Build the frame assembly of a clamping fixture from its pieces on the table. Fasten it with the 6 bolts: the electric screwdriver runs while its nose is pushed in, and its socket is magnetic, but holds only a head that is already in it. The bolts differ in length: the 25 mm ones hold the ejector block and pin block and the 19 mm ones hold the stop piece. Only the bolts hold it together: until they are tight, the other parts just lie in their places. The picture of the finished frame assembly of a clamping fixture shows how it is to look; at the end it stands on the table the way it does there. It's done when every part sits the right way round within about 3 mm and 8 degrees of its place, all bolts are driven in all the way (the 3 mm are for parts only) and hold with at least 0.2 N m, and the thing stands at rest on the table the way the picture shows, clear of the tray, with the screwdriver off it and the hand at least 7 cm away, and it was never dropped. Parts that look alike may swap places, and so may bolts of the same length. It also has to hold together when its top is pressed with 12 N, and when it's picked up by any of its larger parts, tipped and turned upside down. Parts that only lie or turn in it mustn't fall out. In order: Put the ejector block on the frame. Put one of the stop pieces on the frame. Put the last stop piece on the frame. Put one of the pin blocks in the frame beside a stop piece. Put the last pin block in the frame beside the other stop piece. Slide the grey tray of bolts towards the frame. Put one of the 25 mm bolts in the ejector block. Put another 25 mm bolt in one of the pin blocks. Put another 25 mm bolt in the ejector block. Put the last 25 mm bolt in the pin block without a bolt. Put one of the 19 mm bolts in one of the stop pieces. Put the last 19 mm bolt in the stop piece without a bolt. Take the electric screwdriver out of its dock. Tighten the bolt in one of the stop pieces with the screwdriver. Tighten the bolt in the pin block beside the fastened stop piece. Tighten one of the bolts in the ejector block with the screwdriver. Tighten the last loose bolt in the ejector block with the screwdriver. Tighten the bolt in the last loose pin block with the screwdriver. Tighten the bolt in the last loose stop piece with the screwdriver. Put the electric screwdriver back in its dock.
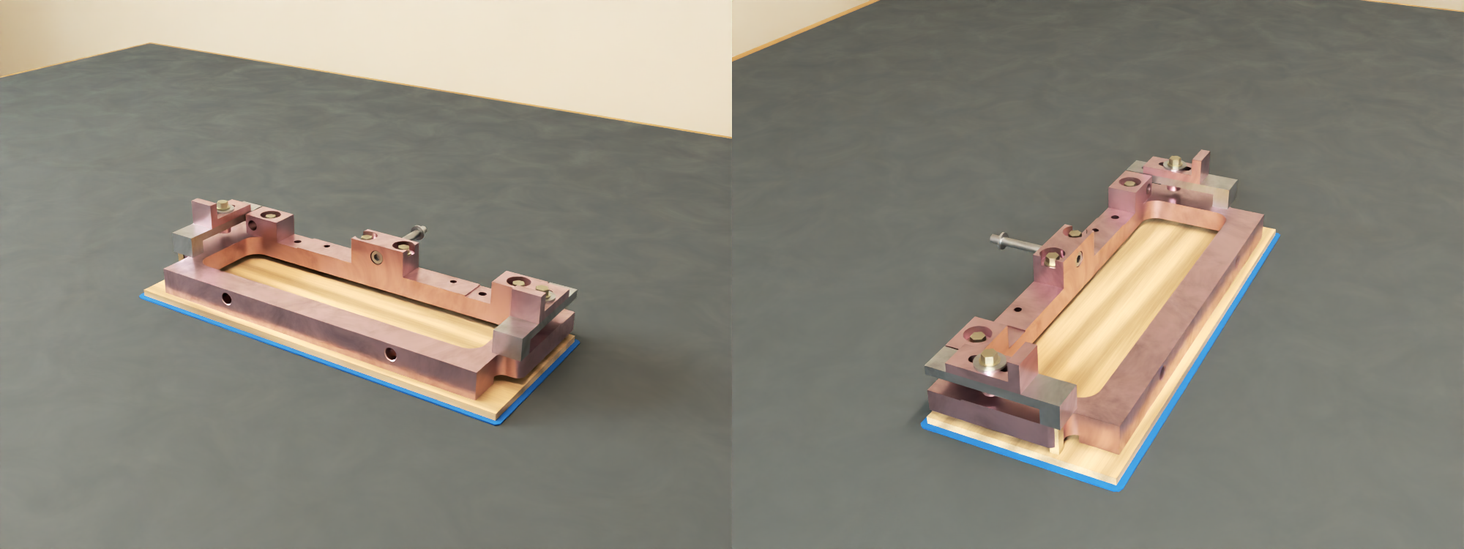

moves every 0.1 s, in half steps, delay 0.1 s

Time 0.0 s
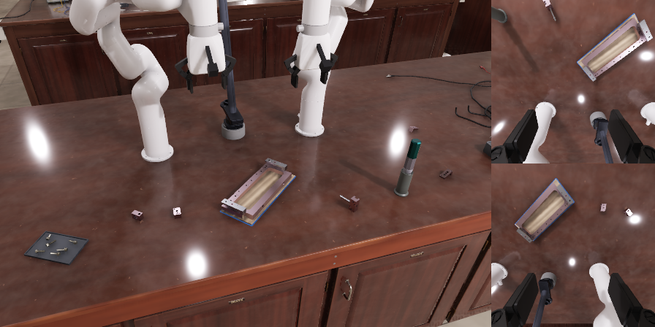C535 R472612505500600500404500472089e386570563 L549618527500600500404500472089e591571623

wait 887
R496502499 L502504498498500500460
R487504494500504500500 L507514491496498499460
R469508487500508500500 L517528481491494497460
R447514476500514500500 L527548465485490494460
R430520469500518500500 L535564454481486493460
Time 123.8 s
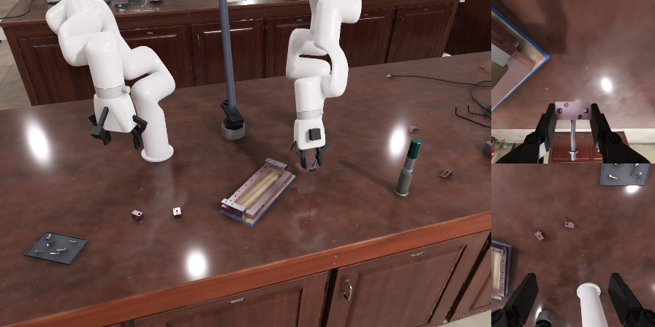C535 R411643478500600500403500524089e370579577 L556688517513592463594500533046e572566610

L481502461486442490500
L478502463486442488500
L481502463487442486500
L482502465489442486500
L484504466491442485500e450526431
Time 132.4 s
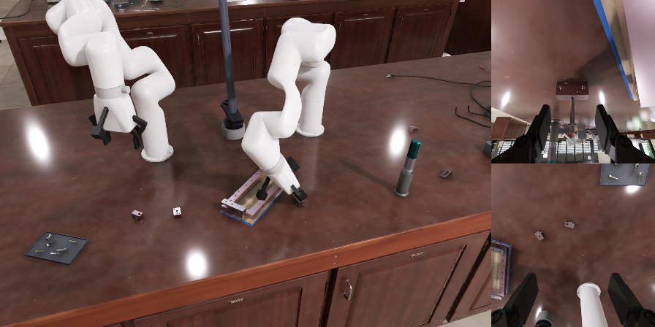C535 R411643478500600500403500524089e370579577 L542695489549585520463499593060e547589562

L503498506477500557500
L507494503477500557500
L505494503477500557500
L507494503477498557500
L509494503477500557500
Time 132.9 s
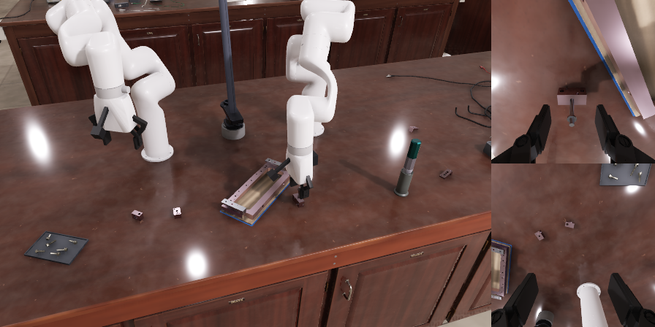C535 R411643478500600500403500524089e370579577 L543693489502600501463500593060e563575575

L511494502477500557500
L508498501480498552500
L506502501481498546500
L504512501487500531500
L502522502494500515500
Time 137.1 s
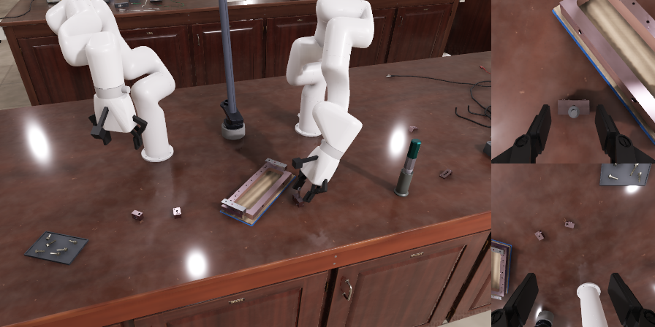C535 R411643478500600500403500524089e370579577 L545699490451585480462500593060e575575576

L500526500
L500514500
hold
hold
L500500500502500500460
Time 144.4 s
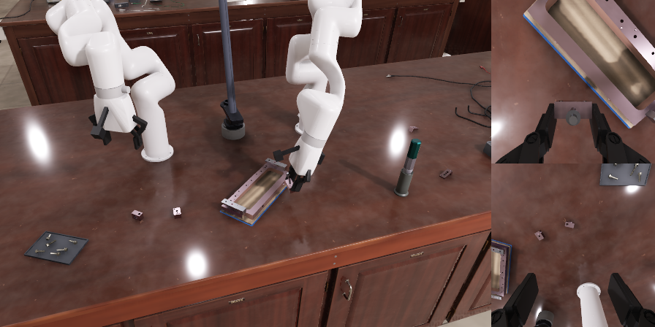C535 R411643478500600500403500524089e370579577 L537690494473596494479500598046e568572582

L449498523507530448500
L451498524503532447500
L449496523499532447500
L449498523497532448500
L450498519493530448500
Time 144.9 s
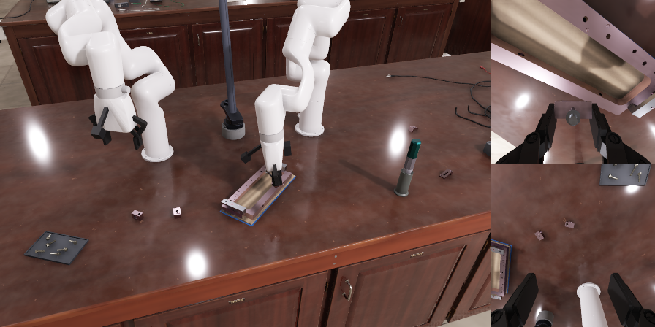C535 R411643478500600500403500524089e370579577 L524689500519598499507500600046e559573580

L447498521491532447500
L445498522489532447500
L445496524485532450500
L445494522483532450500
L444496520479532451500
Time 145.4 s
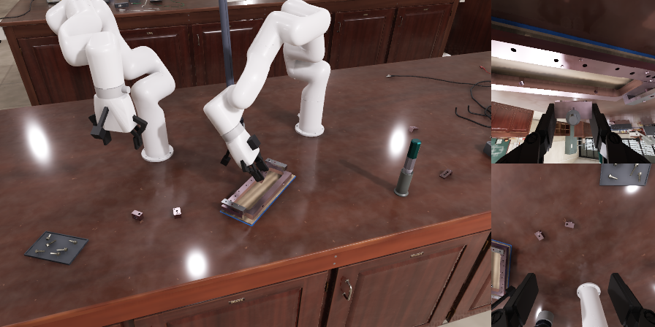C535 R411643478500600500403500524089e370579577 L511688506557579478535500594046e544579577

L446508517478530455500
L452522518479526461500
L472530513487516474500
L489530506
L500520500500502498500
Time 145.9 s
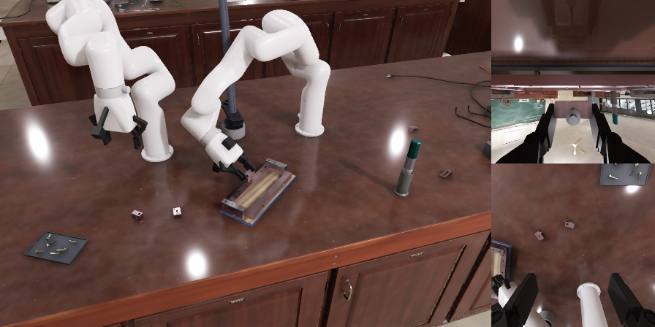C535 R411643478500600500403500524089e370579577 L500692509572553454554500584046e527589577

hold
hold
L500502500
hold
hold
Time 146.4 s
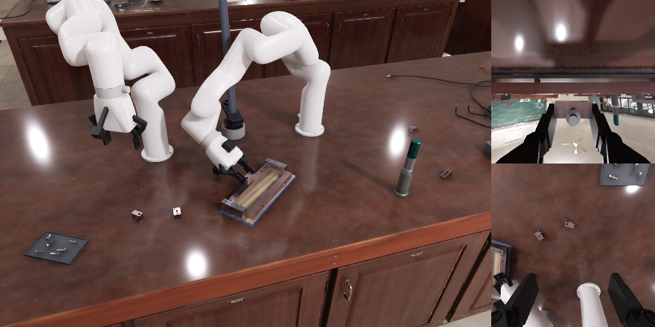C535 R411643478500600500403500524089e370579577 L500694509571553454554500584046e526591576

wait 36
L502502500
L502504498
L504506497
L502504500
L500506500
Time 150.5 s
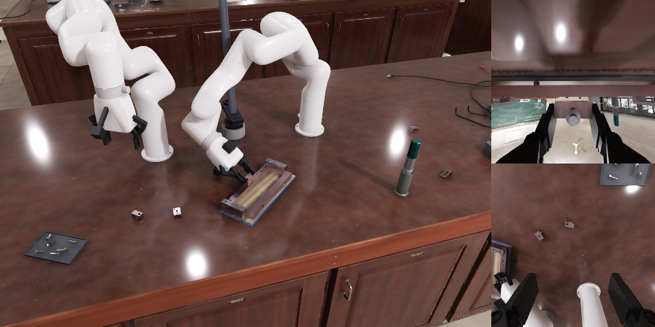C535 R411643478500600500403500524089e370579577 L500695509571553454554500584046e526591576

L498508502
L500508502
hold
L502504500
hold
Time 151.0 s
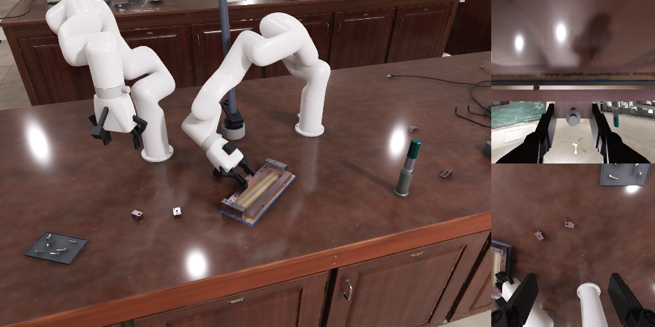C535 R411643478500600500403500524089e370579577 L500696509571553454554500584046e526592575

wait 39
L500504500500500500515
L500504500500500500510
hold
hold
hold
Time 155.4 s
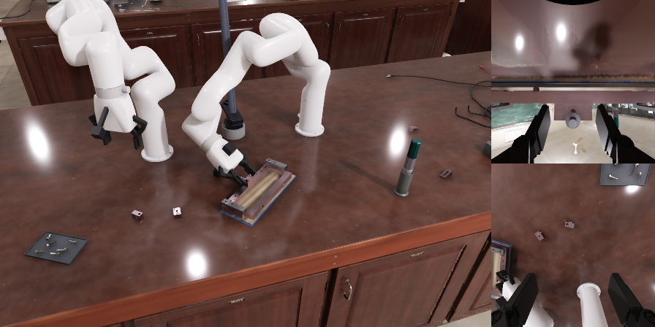C535 R411643478500600500403500524089e370579577 L500697509571553454554500584059e525592575

hold
hold
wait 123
L500492500
L500478502
L509456505500498502500
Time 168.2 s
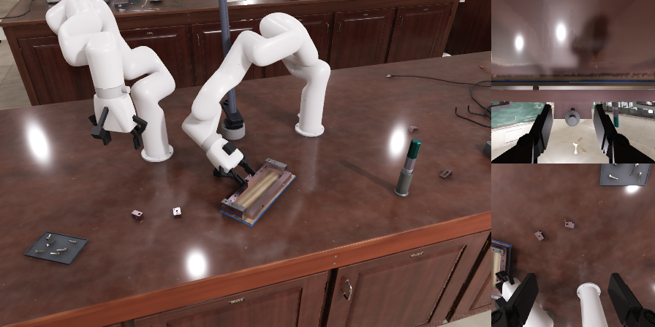C535 R411643478500600500403500524089e370579577 L500695509571553454554500584056e526592575

L520438511503494504478
L547442516506486509500
L576466528511478516500
L599488534512472520500
L606494537510470525500
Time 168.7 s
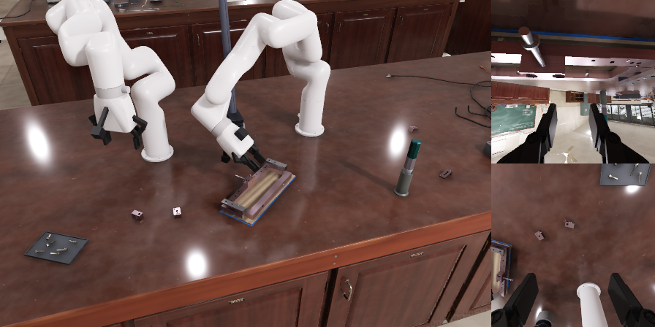C535 R411643478500600500403500524089e370579577 L513684514571561465544500590039e536581581

L606496539510470525500
L608496537510468525500
L606496539508468525500
L602496538506470525500
L600496538504472526500
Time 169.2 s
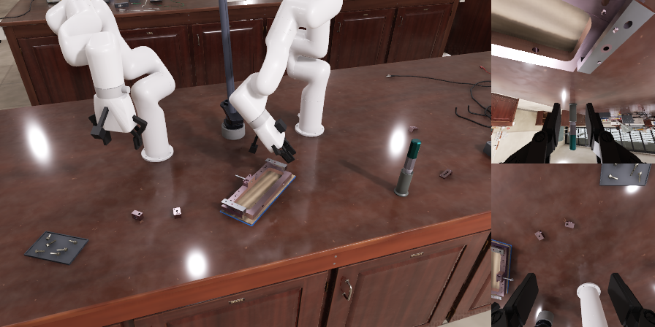C535 R411643478500600500403500524089e370579577 L540682524562577488519500598034e556569593

L606494539502470526500
L602496541502470526500
L604496539500470526500
L602498539498472527500
L598496538498472525500
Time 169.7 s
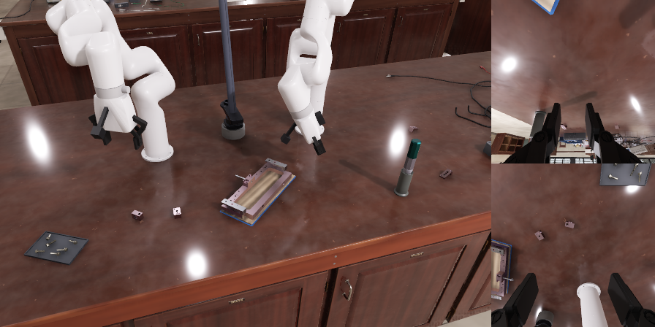C535 R411643478500600500403500524089e370579577 L568681534543590503492500600034e571566613

L598494538496470525500
L600494540494470525500
L604496537494472523500
L600496530493474519500
L605496523493474519500e504508524
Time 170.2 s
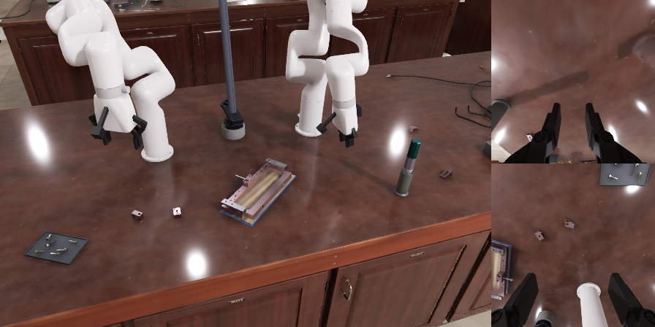C535 R411643478500600500403500524089e370579577 L594680544520598507467500594034e577570632

L606498516491478518500
L609498508492480514500
L608500502494482511500
L608500492493486509500
L611502485495488509500
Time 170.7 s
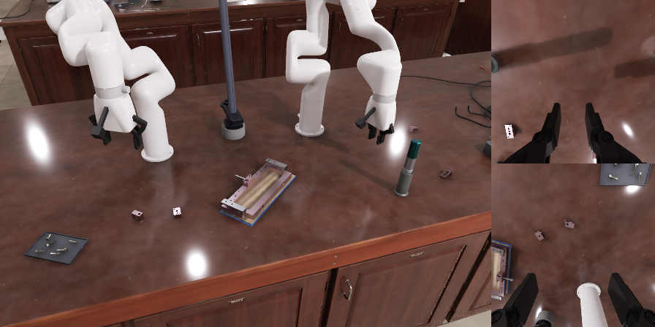C535 R411643478500600500403500524089e370579577 L623680547504600503449499586034e578569631

L605504476497492507500
L606506468496494503500
L600508465
L605510460
L602510456
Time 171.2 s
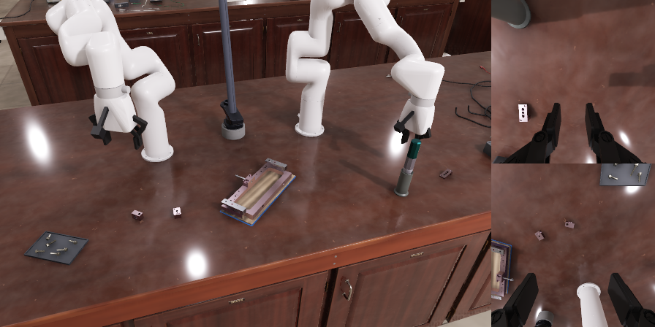C535 R411643478500600500403500524089e370579577 L651681540499600501444499583034e579567600

L602512454
L598512455
L591516460
L577532465
L555554475
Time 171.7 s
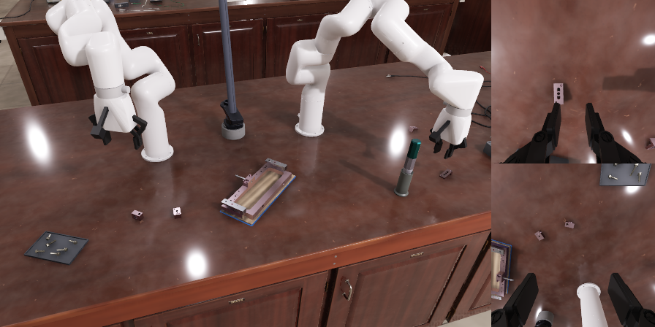C535 R411643478500600500403500524089e370579577 L677685528500600501445499583034e586580570

L528558487
L511546496
L504526501
hold
hold
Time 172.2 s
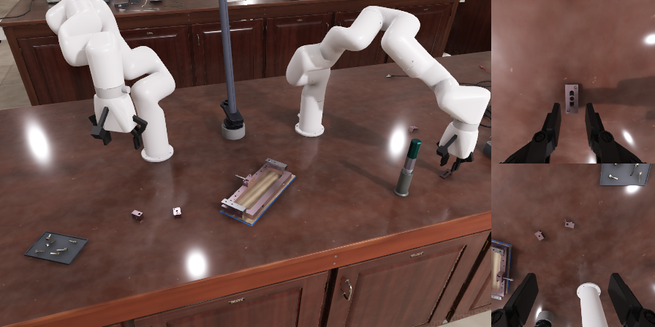C535 R411643478500600500403500524089e370579577 L682696526499600501445499583034e594590562

L500500500
hold
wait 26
L500504500
L500510500
L502522500498498500500
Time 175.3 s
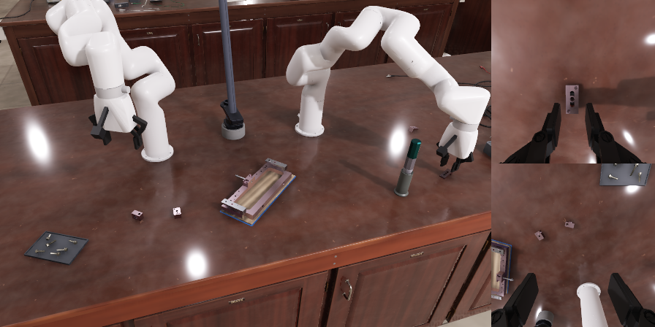C535 R411643478500600500403500524089e370579577 L682696526500600501445499583034e594590562

L502532500
L502534500
L500526498
L502514502
hold
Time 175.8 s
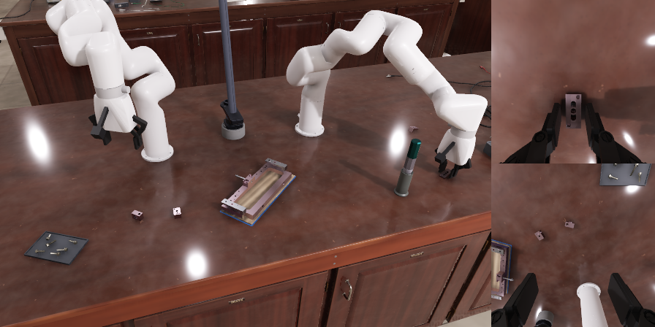C535 R411643478500600500403500524089e370579577 L683703526500600500444500583034e596593560

hold
L500500498500500500466
hold
hold
hold
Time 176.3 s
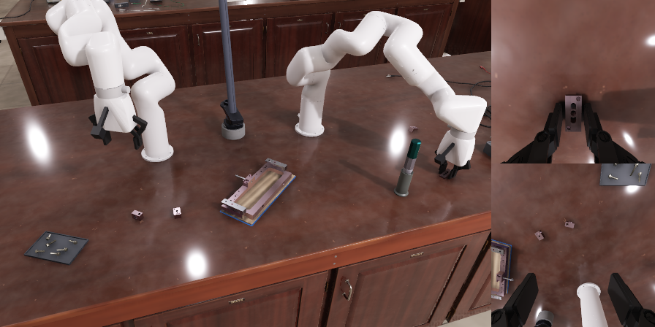C535 R411643478500600500403500524089e370579577 L683704526500600500444500583025e596593560

hold
hold
hold
hold
hold
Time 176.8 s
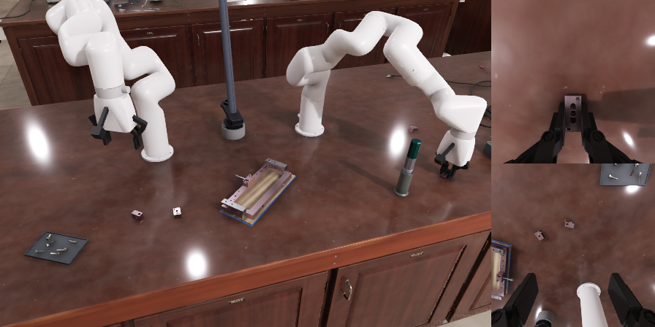C535 R411643478500600500403500524089e370579577 L683704526500600500444500583019e596593560

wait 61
L500496502
L500486502
L500470502
L493450505e478476514
L479440518
L456448538
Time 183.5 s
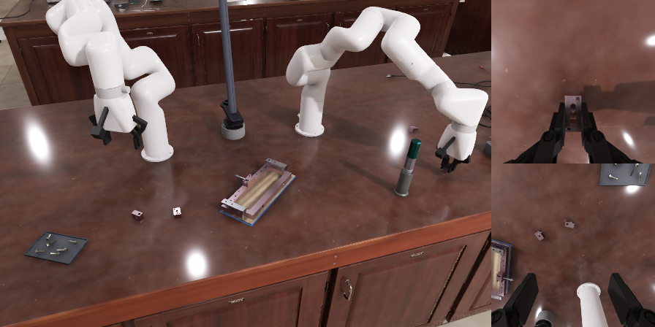C535 R411643478500600500403500524089e370579577 L682696527500600500444500583019e594590562

L437468557
L424488564
L423494560
L422502564502500502500
L424502568
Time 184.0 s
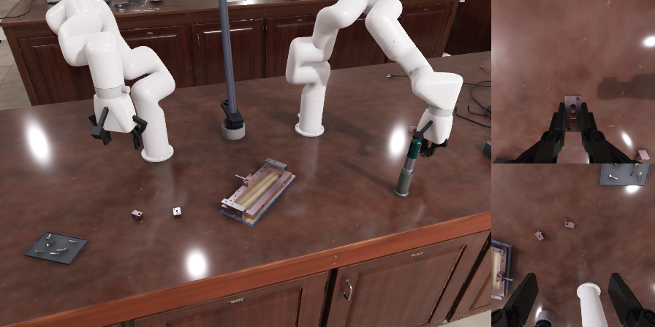C535 R411643478500600500403500524089e370579577 L664690542500600499444500583019e582576576

L426506567
L431516558
L448536541
L468548524
L486552513
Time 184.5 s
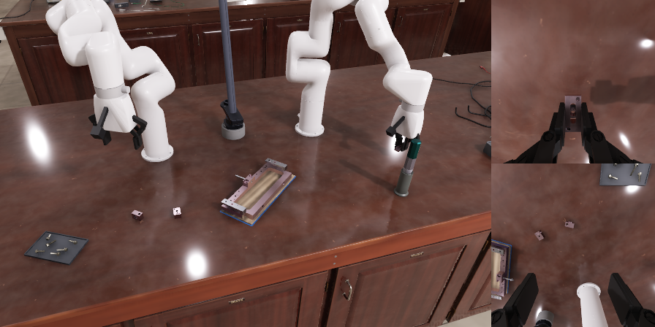C535 R411643478500600500403500524089e370579577 L648695556499600500444500583019e579568598

R500500500 L499546506
L502532500
L502518500
L502506500500500500500
hold
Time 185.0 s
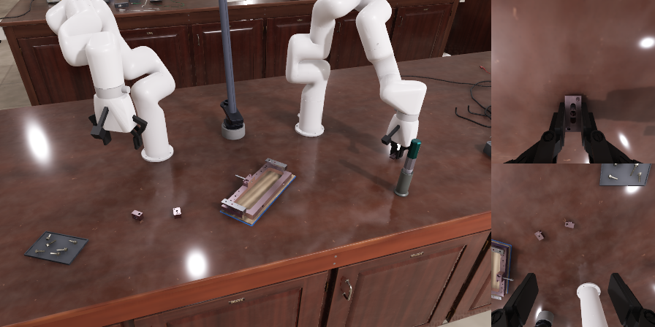C535 R411643478500600500403500524089e370579577 L647704557499600500444499583019e579571586

hold
L500502498
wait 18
L500502500500500500515
hold
hold
hold
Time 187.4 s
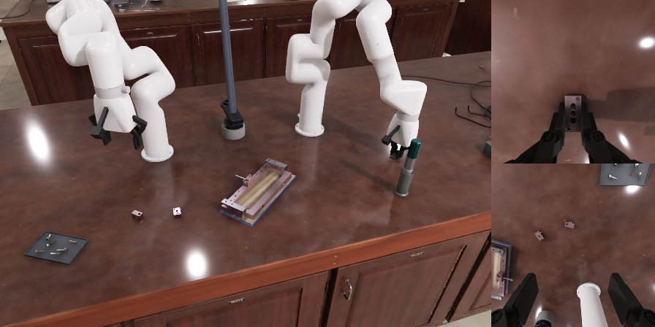C535 R411643478500600500403500524089e370579577 L647704557499600500444499583021e579571586

L500500498
hold
hold
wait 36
L500494500
L500482500
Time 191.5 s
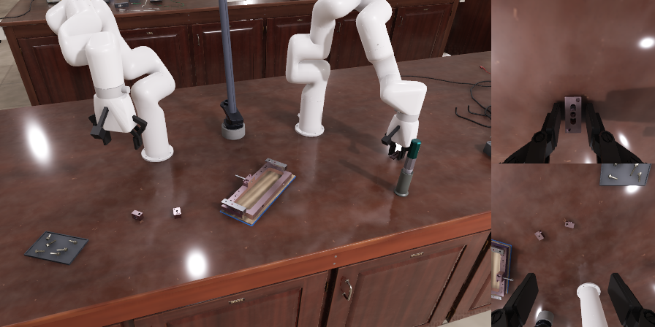C535 R411643478500600500403500524089e370579577 L647704557499600500444499583035e579571586

L500470498503500495500
L500460498510500486500
L498464498516500477500
L496480499520500472500
L491492497521500470500
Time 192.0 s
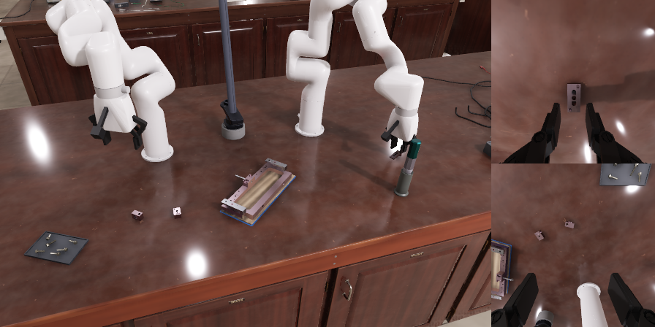C535 R411643478500600500403500524089e370579577 L647696556511599508444500583035e578568598

L495492497523500468500
L498492498523500468500
L497492496521500468500e477502469
L495492497523500468500
L495492497523500468500
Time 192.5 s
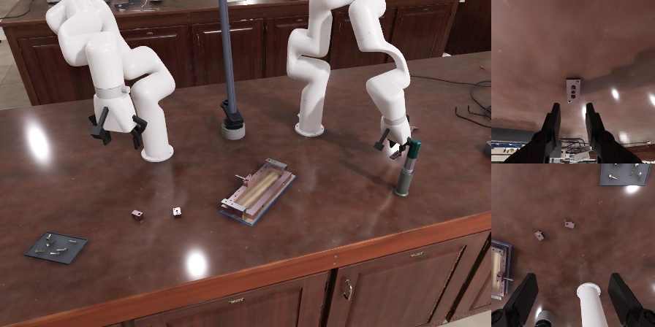C535 R411643478500600500403500524089e370579577 L645694556539588526443500582035e577567599

L493492497523502468500
L496492499523500468500
L495492497521500470500
L493494495521500470500
L495494497523500468500
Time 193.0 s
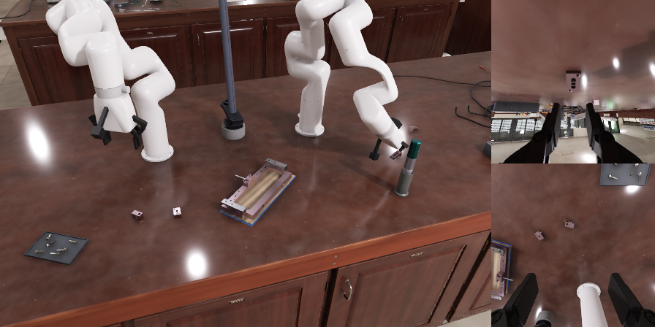C535 R411643478500600500403500524089e370579577 L644692555561567542443500582035e562572582

L493496495521500470500
L496502499514500477500
L496516501510500486500
L498520500
hold
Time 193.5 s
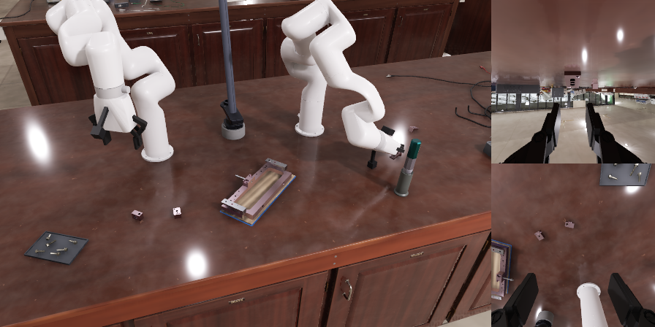C535 R411643478500600500403500524089e370579577 L643694555573547550443500582035e548583568

hold
hold
hold
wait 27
L500504500
L500510500
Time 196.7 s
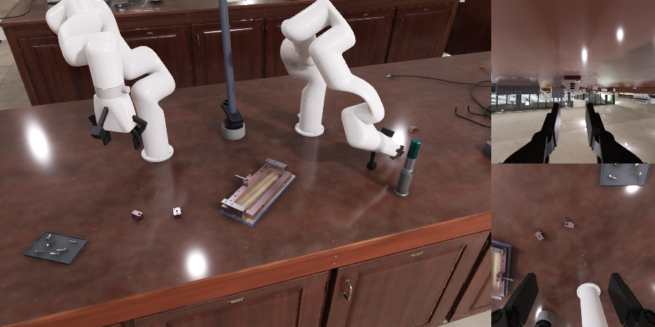C535 R411643478500600500403500524089e370579577 L643694555573547550443500582035e547584567

L500520500
L500530500
L500534498
L502526498
L502516498
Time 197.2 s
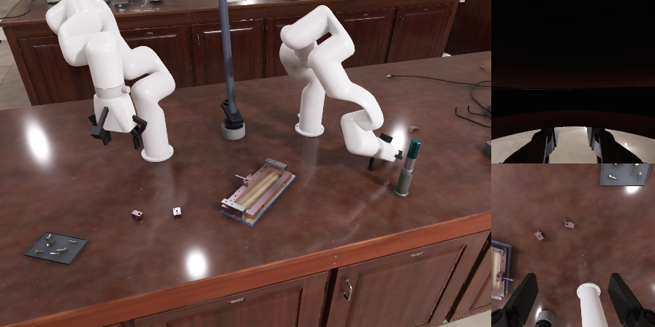C535 R411643478500600500403500524089e370579577 L643701554573546550443500582035e547589562

L500508500
hold
hold
L500498500500500500466
hold
hold
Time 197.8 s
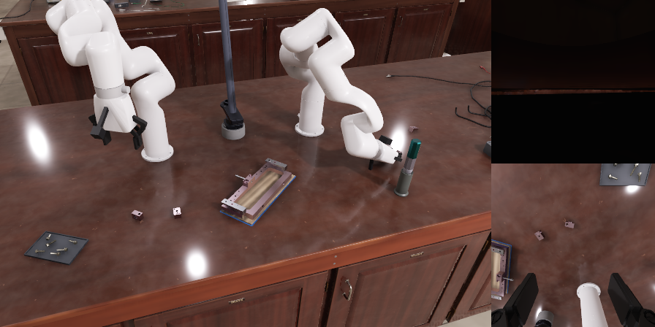C535 R411643478500600500403500524089e370579577 L643703554573547550443500582035e546590560

hold
hold
hold
hold
hold
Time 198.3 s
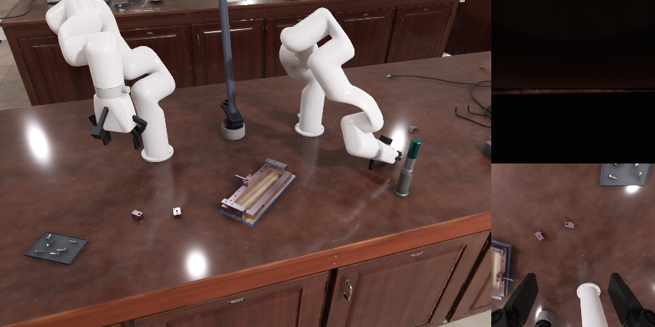C535 R411643478500600500403500524089e370579577 L643702554573547550443500582020e546590560

hold
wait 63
L500496500
L500486500e506486513
L502468502498500502500
L504442501492500512500
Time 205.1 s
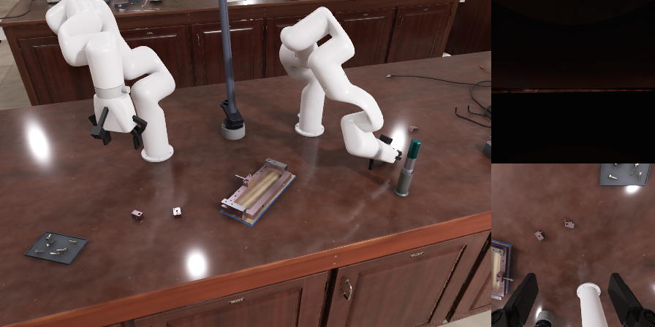C535 R411643478500600500403500524089e370579577 L643701554573547550443500582019e547589562

L507430503484500523500
L509448507474500537500
L510478510471498545500e644426658
L510496512468498550500
L508502509466500550500
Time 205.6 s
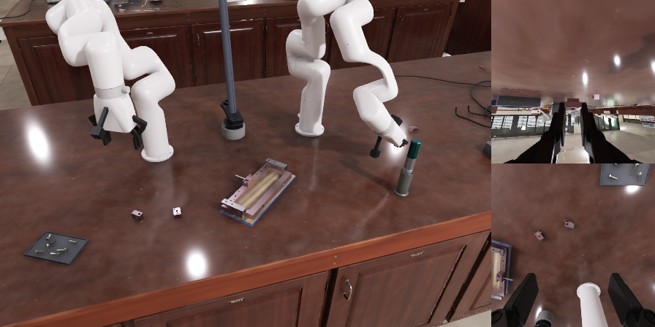C535 R411643478500600500403500524089e370579577 L645689555558571539444500583019e568569591

L508504509464500551500
L509502505464500551500
L509502505466500550500e561552618
L509500505466498550500
L509500505466498550500
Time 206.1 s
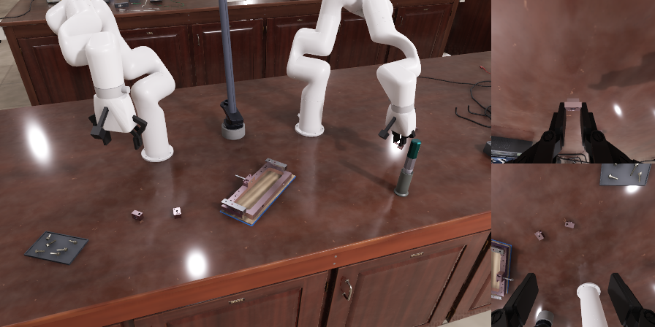C535 R411643478500600500403500524089e370579577 L647689557518598512444500583019e598575632

L509500505464500551500e549580587
L507500505464500551500
L509498505466500550500
L509498505466500550500e543590550
L509500505466500550500
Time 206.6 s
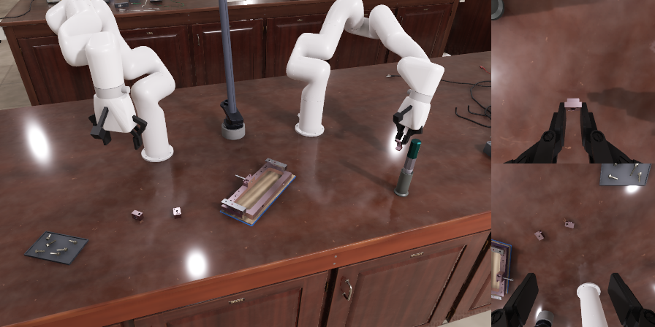C535 R411643478500600500403500524089e370579577 L649689558473594481444501583019e610595654

L509512507468500550500
L509524503473500541500
L505542503484500525500
L502548502
L500538500e512524500
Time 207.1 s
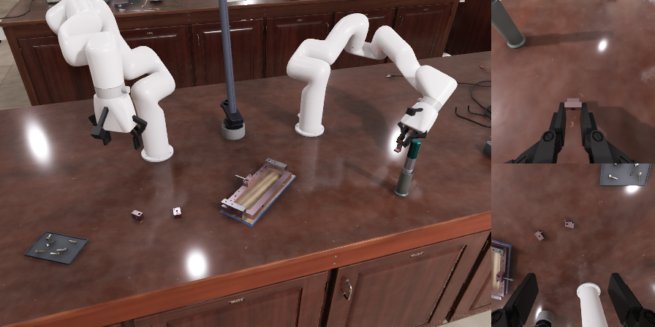C535 R411643478500600500403500524089e370579577 L651694560441569459443500582019e619616660

L502520502
L502508502
L500502500500500500500
hold
hold
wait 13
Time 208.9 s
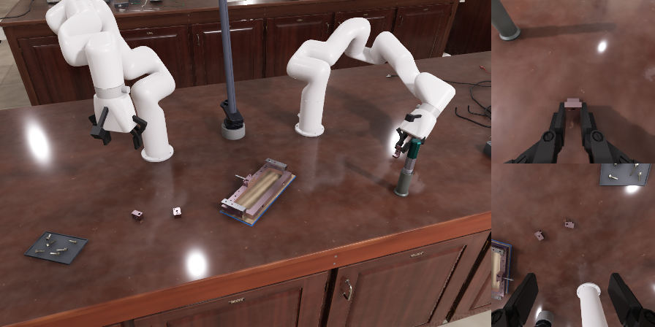C535 R411643478500600500403500524089e370579577 L651699560441569459443500582019e621620660

hold
hold
hold
hold
hold
L500502500500500500515
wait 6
